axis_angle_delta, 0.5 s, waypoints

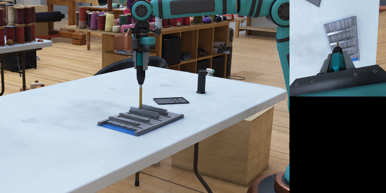R 653 409 213, -1 0 -100, -100 6 1, 33. Base. Camera -409 1958 572, 54 -80 -25, -83 -56 2

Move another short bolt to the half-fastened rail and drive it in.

position: 0.2 0.0 -0.4; rotation: -0.71 -0.71 0.00 0.1; gripper: 0.0
base: 0.0 0.0 0.0
